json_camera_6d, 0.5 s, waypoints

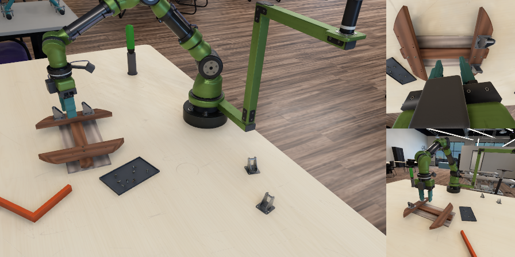R -394 -58 1110, -1 83 56, -56 -47 68, 42. Camera 674, 3 -84 -54
{"arm": {"position": [-0.394, -0.058, 1.110], "rotation": [-0.826, 0.313, -0.469, -0.564, -0.470, 0.679], "gripper": 0.042}}

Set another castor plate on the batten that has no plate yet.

{"arm": {"position": [-0.230, 0.001, 1.036], "rotation": [-0.585, 0.497, -0.640, -0.810, -0.326, 0.487], "gripper": 0.042}}
